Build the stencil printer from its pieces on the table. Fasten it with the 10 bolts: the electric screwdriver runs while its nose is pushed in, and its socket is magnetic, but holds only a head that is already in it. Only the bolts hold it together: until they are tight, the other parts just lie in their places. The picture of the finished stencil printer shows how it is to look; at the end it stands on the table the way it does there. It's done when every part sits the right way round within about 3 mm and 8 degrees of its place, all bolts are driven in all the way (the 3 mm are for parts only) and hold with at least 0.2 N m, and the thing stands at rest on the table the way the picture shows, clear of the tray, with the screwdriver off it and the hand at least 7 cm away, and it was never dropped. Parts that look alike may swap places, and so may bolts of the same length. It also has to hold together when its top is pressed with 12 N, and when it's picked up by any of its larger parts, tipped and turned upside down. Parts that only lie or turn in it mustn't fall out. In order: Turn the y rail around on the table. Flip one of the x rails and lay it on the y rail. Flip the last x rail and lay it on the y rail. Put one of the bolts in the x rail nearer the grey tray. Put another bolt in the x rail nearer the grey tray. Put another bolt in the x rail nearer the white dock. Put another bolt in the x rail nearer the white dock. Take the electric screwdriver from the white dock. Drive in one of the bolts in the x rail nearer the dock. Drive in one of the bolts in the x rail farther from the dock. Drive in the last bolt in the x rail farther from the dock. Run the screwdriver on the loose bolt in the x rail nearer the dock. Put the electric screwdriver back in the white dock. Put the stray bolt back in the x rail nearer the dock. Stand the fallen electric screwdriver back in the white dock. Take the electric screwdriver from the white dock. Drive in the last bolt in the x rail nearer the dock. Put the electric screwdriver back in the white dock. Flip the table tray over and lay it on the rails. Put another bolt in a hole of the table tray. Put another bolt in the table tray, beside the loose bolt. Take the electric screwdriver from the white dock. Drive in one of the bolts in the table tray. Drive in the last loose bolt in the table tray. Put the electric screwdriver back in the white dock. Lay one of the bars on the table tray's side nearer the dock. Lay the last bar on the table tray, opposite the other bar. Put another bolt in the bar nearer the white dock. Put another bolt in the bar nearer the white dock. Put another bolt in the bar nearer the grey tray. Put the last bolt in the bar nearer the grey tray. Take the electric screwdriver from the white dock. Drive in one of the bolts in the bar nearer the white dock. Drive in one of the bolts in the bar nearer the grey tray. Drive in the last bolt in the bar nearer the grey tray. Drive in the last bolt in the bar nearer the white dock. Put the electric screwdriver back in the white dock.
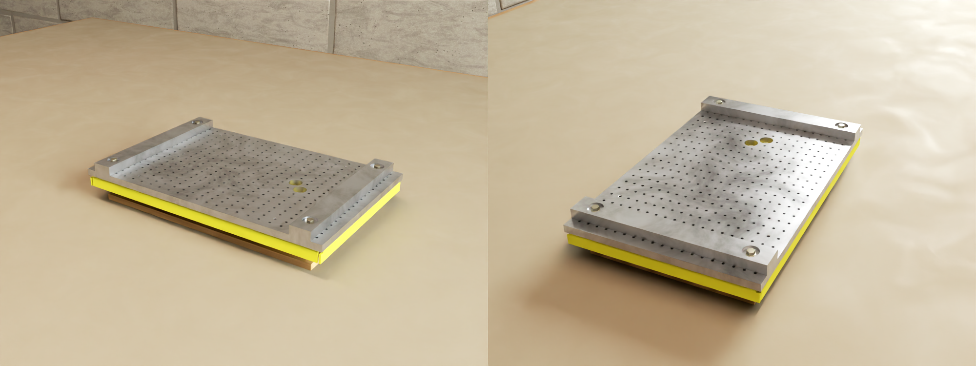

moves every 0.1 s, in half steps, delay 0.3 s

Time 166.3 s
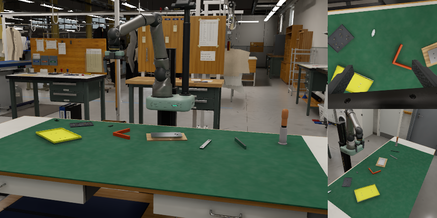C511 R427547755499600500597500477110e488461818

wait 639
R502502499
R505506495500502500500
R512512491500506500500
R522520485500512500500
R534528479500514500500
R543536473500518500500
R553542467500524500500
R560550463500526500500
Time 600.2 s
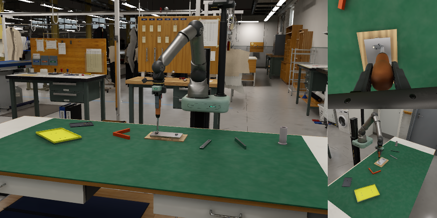C511 R496593714499600499523501597034e551478759

R500502500
R498502500
hold
R498502500
hold
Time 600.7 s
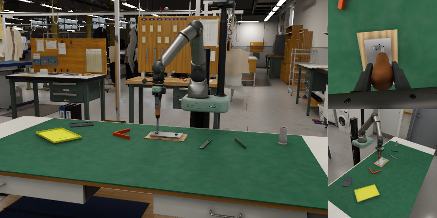C511 R496594714499600499523502597034e551478758

R500504502
R500504500
R500504500
R500506500
hold
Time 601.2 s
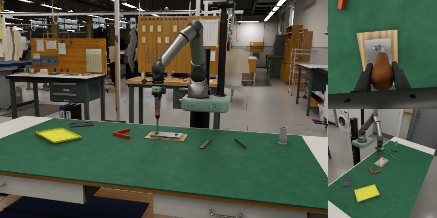C511 R495595714499600498523502597034e551478758

R500506500
hold
hold
R500506500
hold
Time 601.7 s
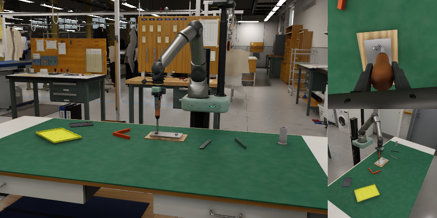C511 R495595714499600499523501597034e551479758

R500508500
hold
hold
hold
R500508500
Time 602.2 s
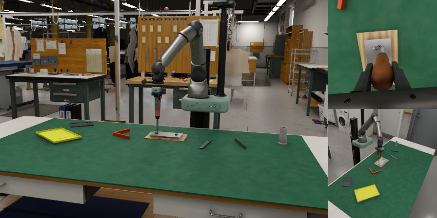C511 R495595714499600499523501597034e550479758

hold
R502508500
hold
hold
R500508498
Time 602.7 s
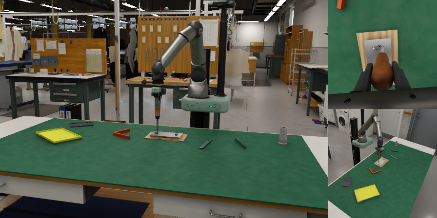C511 R495596714499600499523501597034e550479758

hold
R500508500
hold
R502508500
hold
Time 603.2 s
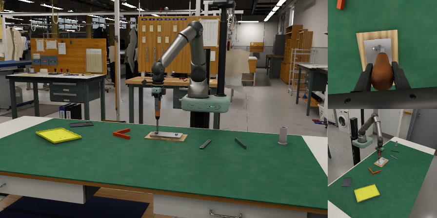C511 R495596714499600499523501597034e550479757

hold
R500508500
R500510500
hold
R502510500
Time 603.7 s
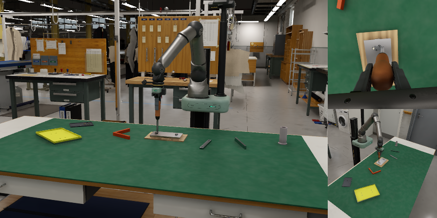C511 R495596714499600499523502597034e551479757

hold
hold
hold
R502510500
hold
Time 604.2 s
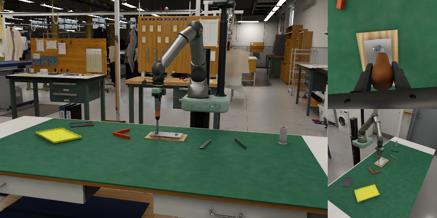C511 R495596714499600499523502597034e550479757

R500512500
hold
hold
hold
hold
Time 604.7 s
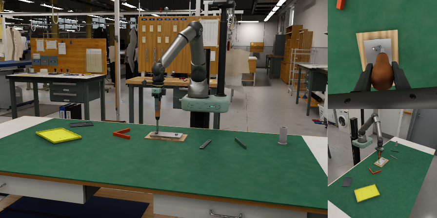C511 R495597714499600499523502597034e550479757

R502510500
hold
hold
hold
hold
